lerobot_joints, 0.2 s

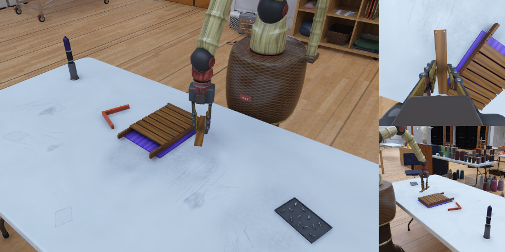R joints 1 18 44 87 1 31 -29, 564 -5 99, 0 0 -100, 46 -89 0, 30. Torso joints 261. Base. Camera 1427 565 828, -66 -48 -58, -59 81 0
{"j1.pos": 0.9, "j2.pos": 17.8, "j3.pos": 44.3, "j4.pos": 87.3, "j5.pos": 0.9, "j6.pos": 30.8, "j7.pos": -29.0, "grip.pos": 23, "t1.pos": 261.3, "forward.pos": 0.0, "left.pos": 0.0, "turn_left.pos": 0.0}

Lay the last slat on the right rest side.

{"j1.pos": 5.4, "j2.pos": 21.7, "j3.pos": 42.2, "j4.pos": 82.6, "j5.pos": 0.1, "j6.pos": 33.4, "j7.pos": -46.2, "grip.pos": 19, "t1.pos": 261.3, "forward.pos": 0.0, "left.pos": 0.2, "turn_left.pos": 0.0}
